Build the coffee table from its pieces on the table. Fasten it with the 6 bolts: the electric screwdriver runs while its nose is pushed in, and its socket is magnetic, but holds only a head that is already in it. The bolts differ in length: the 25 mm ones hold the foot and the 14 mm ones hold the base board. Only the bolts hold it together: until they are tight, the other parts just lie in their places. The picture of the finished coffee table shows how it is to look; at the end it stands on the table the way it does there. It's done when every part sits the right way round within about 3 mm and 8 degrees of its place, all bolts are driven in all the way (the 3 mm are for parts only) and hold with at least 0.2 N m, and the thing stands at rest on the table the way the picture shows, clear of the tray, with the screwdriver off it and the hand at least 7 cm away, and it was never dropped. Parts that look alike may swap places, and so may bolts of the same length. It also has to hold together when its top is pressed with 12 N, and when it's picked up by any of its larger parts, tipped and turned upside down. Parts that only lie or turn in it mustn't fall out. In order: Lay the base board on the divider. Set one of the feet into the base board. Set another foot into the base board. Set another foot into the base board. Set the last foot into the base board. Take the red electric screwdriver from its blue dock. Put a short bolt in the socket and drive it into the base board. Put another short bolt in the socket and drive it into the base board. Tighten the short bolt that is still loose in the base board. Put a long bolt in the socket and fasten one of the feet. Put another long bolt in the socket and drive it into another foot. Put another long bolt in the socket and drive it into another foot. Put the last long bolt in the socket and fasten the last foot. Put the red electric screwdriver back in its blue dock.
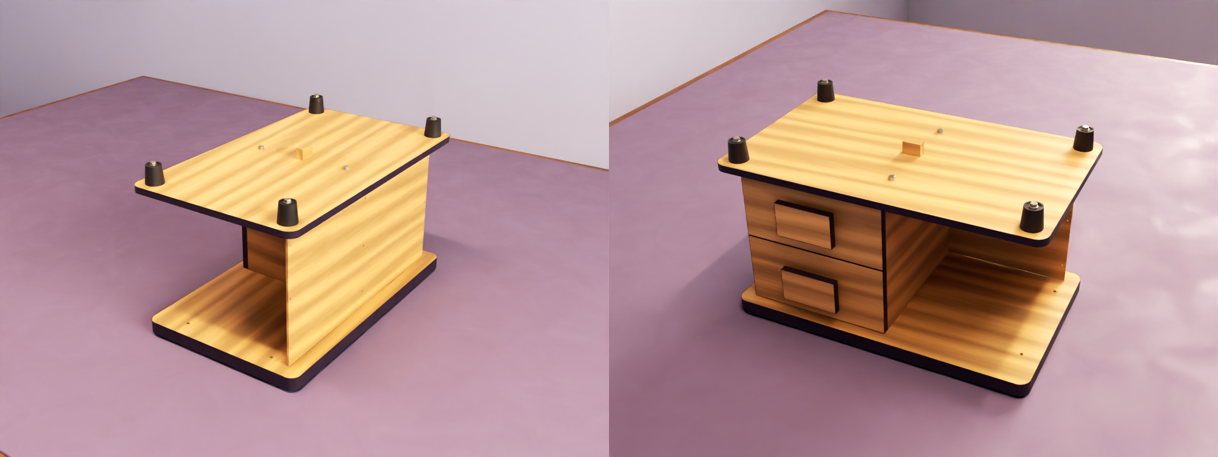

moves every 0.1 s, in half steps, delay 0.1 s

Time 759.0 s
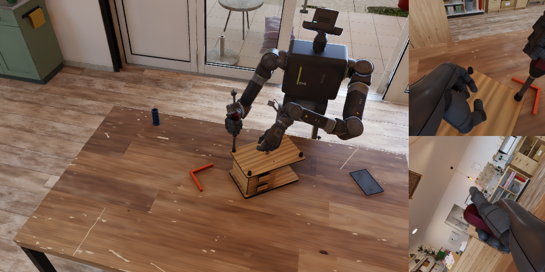C543 R543737518556470423418490444000t567596577i521534581m505528568r489527562l473537572e554802628 L561770521444582515526501597005t517468606i518438608m506457574r490459566l479461559e668761539

R500502502
R500498502
R500492502
R500488502
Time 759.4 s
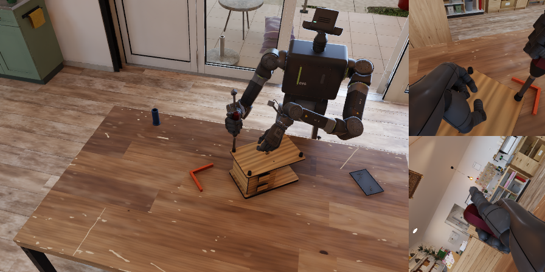C543 R543736518556469423418490444000t567596577i521534581m505528568r489527562l473537572e554802627 L561770521444582515526501597005t517468606i518438608m506457574r490459566l479461559e668761539

R500474502
R503454504
R507438503
R507438503
